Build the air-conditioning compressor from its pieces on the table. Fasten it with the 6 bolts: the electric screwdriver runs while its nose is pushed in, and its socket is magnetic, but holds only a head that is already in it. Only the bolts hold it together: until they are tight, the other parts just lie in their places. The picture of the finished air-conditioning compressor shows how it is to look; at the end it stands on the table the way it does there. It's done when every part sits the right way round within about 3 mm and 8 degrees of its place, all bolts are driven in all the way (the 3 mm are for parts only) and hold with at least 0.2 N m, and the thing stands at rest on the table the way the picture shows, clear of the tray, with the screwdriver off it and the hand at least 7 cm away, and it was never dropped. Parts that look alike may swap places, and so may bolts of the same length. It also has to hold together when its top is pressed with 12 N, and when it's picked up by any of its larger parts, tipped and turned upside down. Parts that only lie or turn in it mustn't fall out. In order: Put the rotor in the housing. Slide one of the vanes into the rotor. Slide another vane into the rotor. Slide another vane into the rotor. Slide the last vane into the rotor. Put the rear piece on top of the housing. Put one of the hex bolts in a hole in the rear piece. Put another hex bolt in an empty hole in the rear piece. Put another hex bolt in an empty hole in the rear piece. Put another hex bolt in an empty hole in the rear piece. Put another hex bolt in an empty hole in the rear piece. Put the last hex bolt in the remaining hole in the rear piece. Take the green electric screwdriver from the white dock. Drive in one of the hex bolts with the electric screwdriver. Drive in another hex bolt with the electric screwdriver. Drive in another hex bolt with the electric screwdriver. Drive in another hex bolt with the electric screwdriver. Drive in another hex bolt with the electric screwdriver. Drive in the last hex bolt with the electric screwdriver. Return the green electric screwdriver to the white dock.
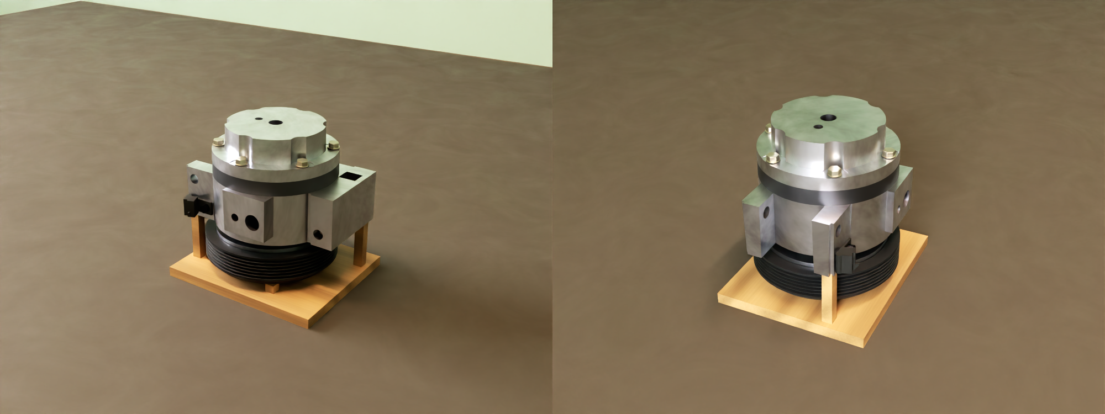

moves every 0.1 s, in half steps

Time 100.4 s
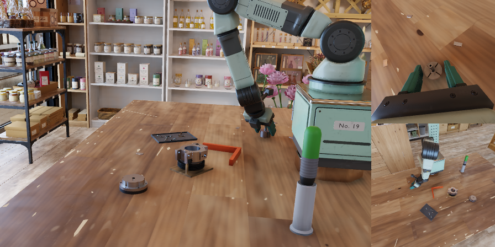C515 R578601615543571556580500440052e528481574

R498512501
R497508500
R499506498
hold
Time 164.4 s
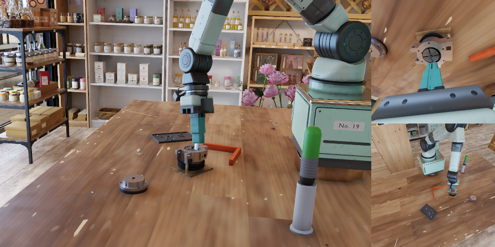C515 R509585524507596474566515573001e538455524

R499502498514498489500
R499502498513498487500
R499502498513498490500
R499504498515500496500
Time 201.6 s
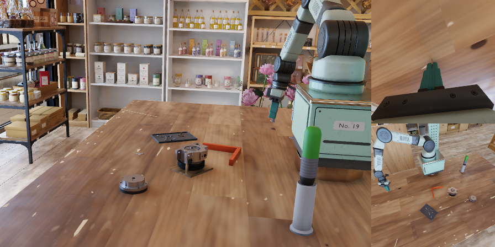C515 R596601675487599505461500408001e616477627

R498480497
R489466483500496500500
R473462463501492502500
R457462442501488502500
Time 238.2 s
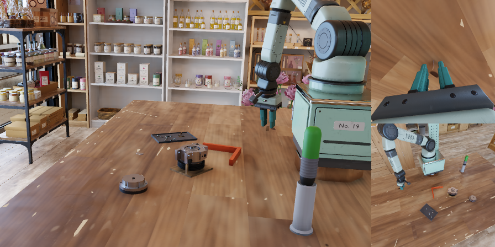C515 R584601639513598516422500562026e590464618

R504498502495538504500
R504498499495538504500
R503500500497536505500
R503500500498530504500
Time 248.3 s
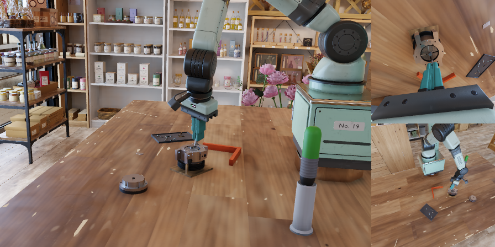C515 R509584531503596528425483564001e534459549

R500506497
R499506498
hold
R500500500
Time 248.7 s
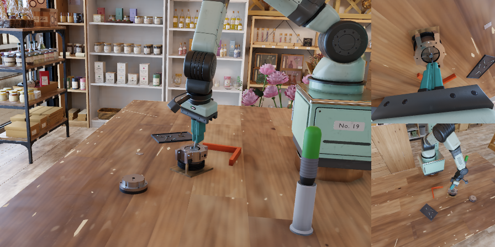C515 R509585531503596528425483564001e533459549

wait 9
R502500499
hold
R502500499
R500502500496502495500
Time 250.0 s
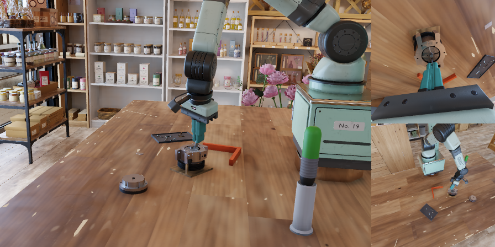C515 R509585530503596528425484564001e533459549

R499502498491502489500
R497500500487502487500
R497502502487502487500
R497502502488500491500
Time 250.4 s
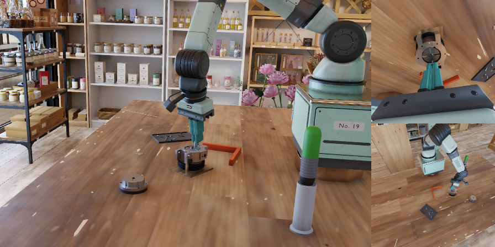C515 R509585530511597521425495566001e532462556

R500504503486500496500
R500504503487500503500
R500504503489500506500
R500502500494500505500
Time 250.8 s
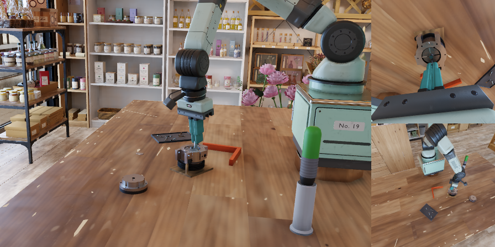C515 R508586531511599512425500566001e533462561

R500502500497500502500
hold
hold
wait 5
R501502502
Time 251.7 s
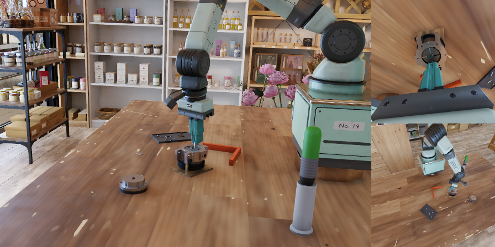C515 R508586531510599511425500566001e534462562

R501504502
R501506502
R498506501
R498506501
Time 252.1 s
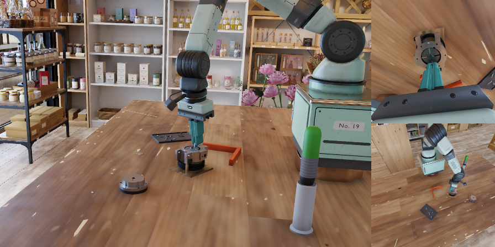C515 R509587531510599511425500566001e533463562

R500508500
R500508500
hold
R500502500
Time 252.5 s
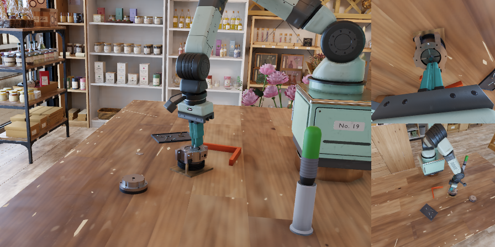C515 R509589531510599511425500566001e533464562

hold
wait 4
R500500500500500500515
R500500500500500500509
hold
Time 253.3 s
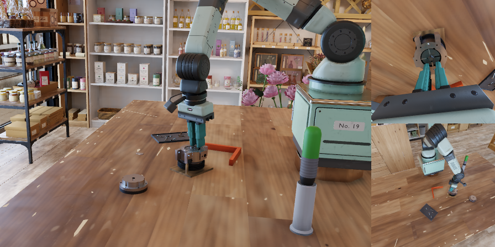C515 R509589531510599511425500566014e533464562

hold
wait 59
R497490500500502500500
R493476501500504500504
R472476509498516501500
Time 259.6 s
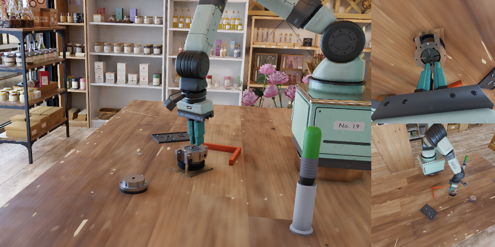C515 R508587531510599511425500567009e533463562

R445490518498532501508
R422502523498546501500
R405504529498556501504
R398506532500560503500
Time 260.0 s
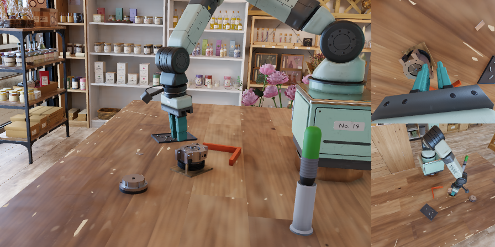C515 R495585535511599507445500584021e531468566

R399508531500558503500
R406514536499558506500
R413520545499558508500
R434528555500556510500
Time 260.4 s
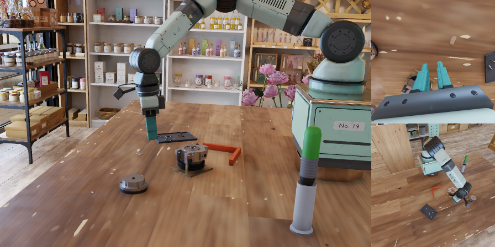C515 R473588543510600501490500600021e527479567

R449536565500558513505
R469544558503548513500
R480548549503536510500
R489546529501520507497
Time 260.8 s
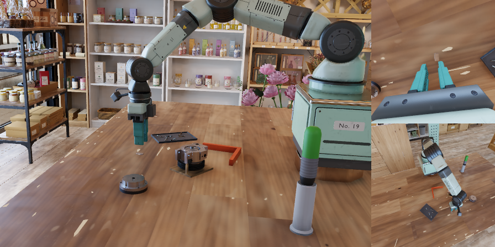C515 R465596554503600499523500597026e525487571

R495540517501510504500
R498524504
hold
hold
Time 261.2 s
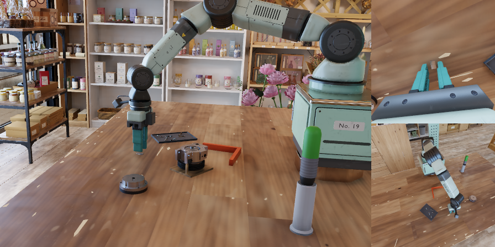C515 R464603558500600500530500595023e524490571

hold
R500500500
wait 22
R500500500500500500503
R500504500
R500508500500500500496
R500510500
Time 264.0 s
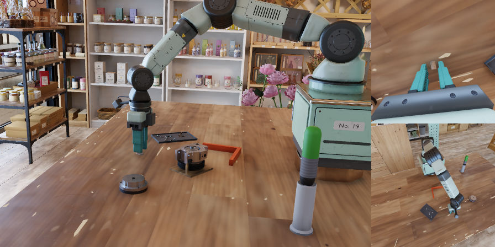C515 R464603558500600500530500595026e524491571

R498510501500500500491
R498510501
R500510500
R500508500
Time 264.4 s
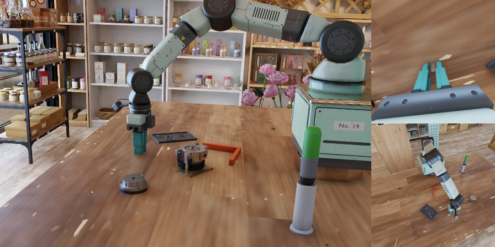C515 R464606558500600500530500595017e524493571

R500506500
R500504500
R500504500
R500500500
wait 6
R500500500500500500497
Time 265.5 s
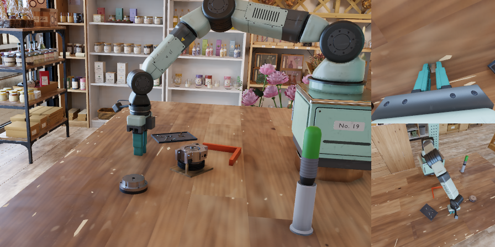C515 R464606558500600500530500595017e524493571

hold
R501500502500500500497
hold
R500500500500500500497
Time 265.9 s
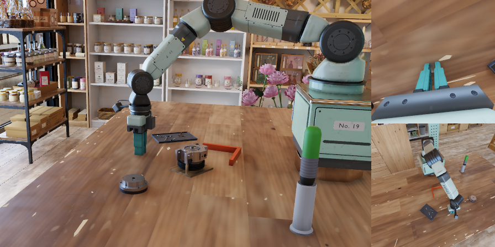C515 R464606558500600500530500595012e524493571

hold
hold
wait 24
R500492500
R498480501
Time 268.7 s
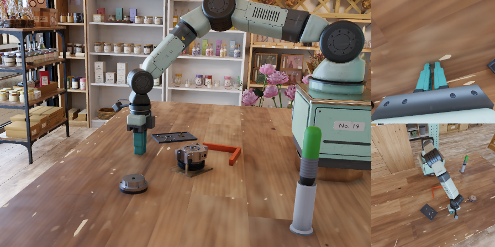C515 R464605558500600500530500595011e524493571

R504472502500492500500
R513472500500480500500
R523480500500466500500
R533490500500456500500
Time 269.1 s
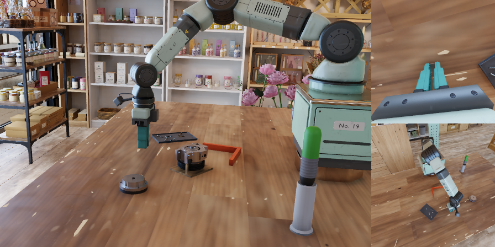C515 R467600558500600500513500599011e526487573

R539502498500456500500
R543512497499462498500
R534518498499476498500
R518522501500488500500
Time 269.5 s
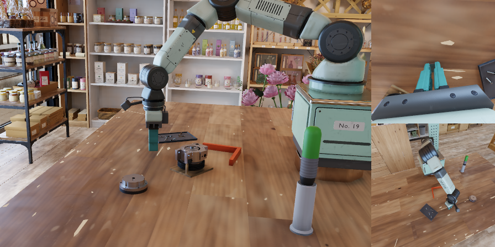C515 R475603557501600500489501599011e528485577

R506520501
hold
hold
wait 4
R500502500
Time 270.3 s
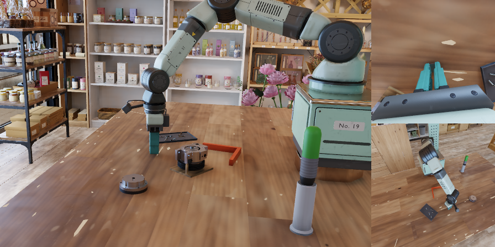C515 R475605557500600500488500599011e528486577

R497506500
R497508500
R499506498
R499504498
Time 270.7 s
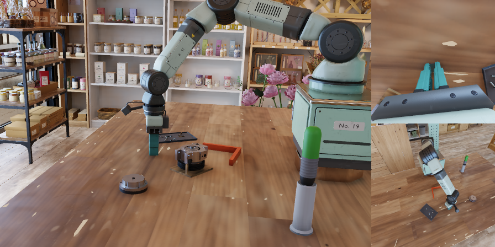C515 R475606557500600500488500599011e527487576

R498504501
R498504501
R500500500
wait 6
R500500500500500500508
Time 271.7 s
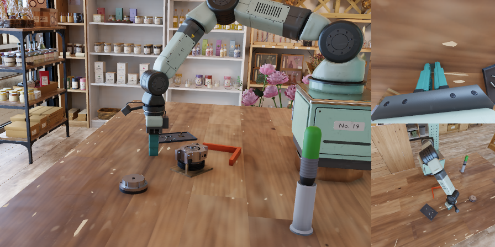C515 R475606557500600500488500599011e527488576

R498500501
hold
hold
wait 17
R501486502
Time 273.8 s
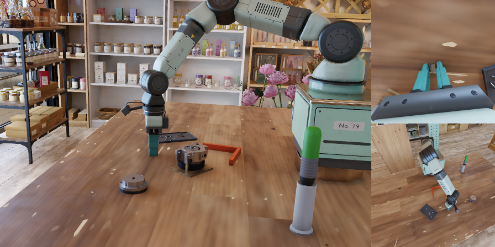C515 R475606557500600500488500599019e527488576

R501470504502500499503
R502448516508500501500
R507430528517502502506
R512414539525502503500
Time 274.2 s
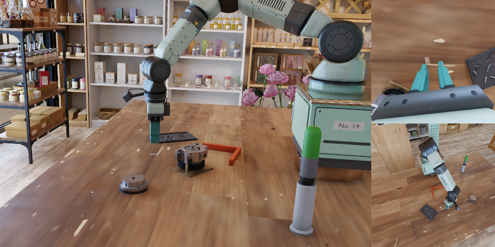C515 R476594562499600508489492599025e530478575

R516406546530502502500
R518398552535502506500
R519398554539502510500
R511408553540500519500
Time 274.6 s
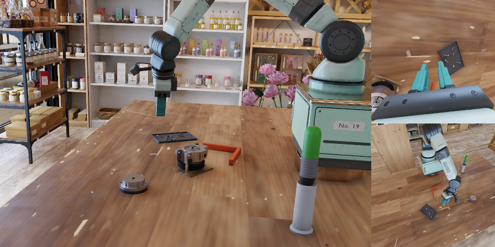C515 R479572573493594533492466594025e537459566

R501424550538496529505
R491440540531494536500
R485460527524492540500
R484478512514488540497
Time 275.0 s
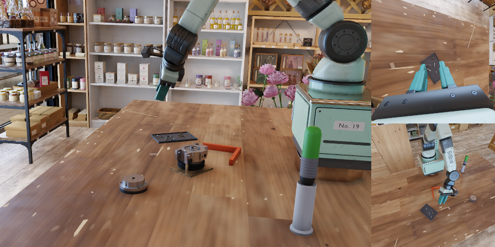C515 R477561580467579551500446584030e543448553

R488492501504486538500
R491506495497486535500e502502522
R486514486493484539500e498516568
R484522477487482541500
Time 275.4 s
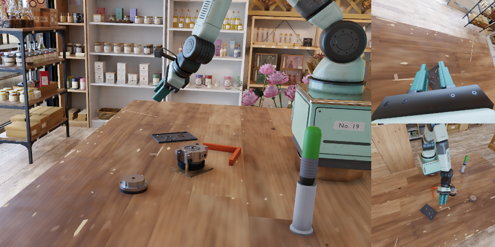C515 R475562579445570546504448585027e544448556

R487536467478478543500
R489550457469476545500
R493566452464474541500
R496576447460474537500
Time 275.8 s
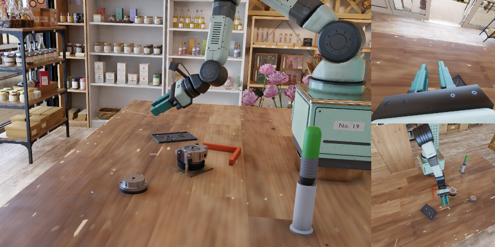C515 R473575570418554517501471596027e540463578

R501584443458474533500
R505582445458478528500
R510578454468482520500
R510574464476488514500
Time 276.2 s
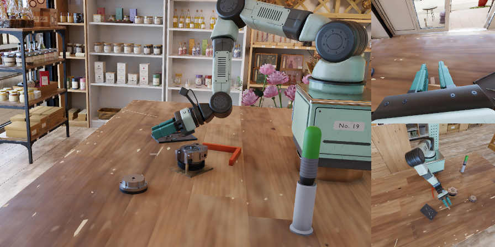C515 R474591559409540492490497599027e538491596

R505558481488494507500e494578515
R502542496
R498522501
hold
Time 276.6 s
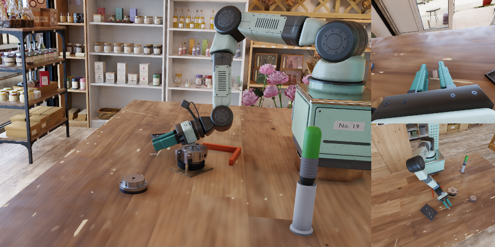C515 R475598557408538489489500599027e537503598

hold
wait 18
R500502500500500500503
R500506500
R500510500500500500495
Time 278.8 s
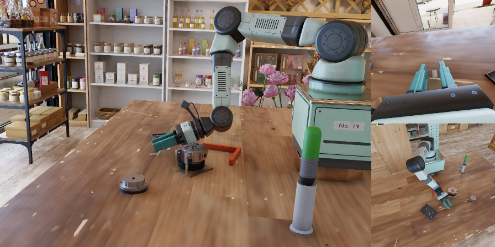C515 R475599557408538490489500599030e537503598

R501510502
R501512502500500500489
R500512500
R502510499
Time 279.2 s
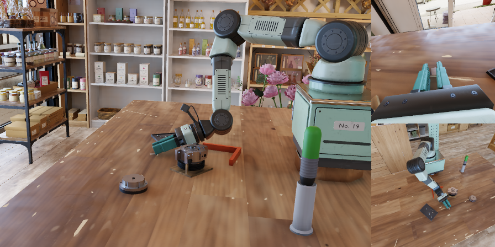C515 R475602557408538489489500599019e537506598

R502506499
R500504500
R500504500
R501504502
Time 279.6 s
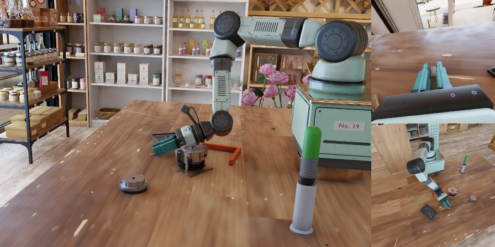C515 R475603557408538489489500599019e537507598

R500504503
R498506501
R500500500
hold
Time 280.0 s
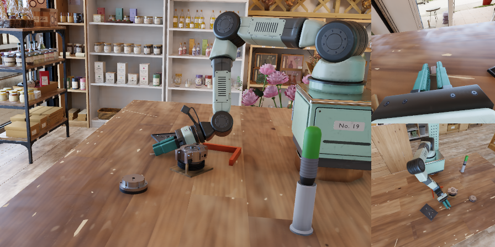C515 R475603557408538489489500599019e537507598

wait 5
R498500501
hold
R498502501500500500497
hold
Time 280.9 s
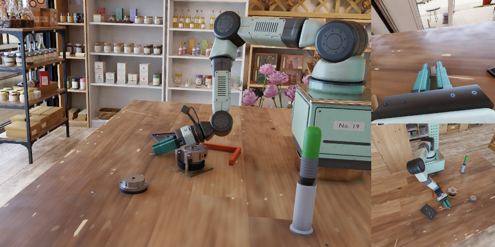C515 R475603558408538490489500599017e537507599

R500502500500500500497
hold
R500502500500500500497
hold
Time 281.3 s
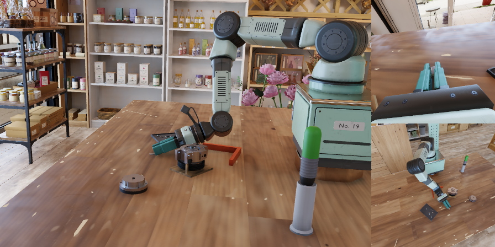C515 R475603558408538490489500599012e537507599

R500502500500500500497
hold
hold
hold
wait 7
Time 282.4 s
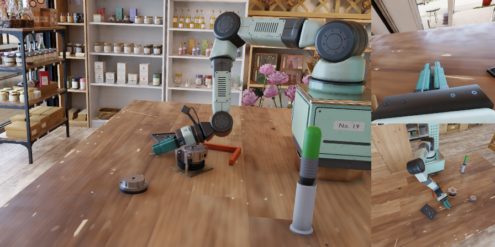C515 R475603558408537490489500599011e537508599

Re573560580
hold
hold
hold
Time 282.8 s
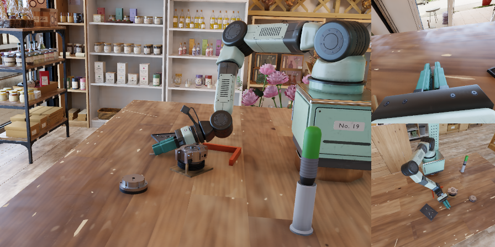C515 R475603558408537490489500599011e546515609

R500502500
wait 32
R500498500501498494500
R499494498501496492500
R499492498502496483500
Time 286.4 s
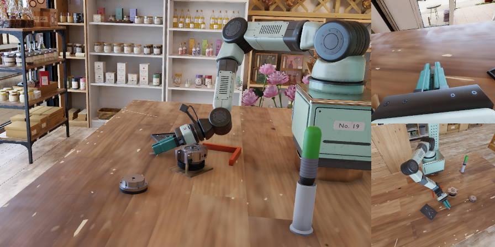C515 R475602557410541488487500599011e546512608

R497494500503494478500
R493494501505492471500
R493494501505490468500
R494494499506490465500
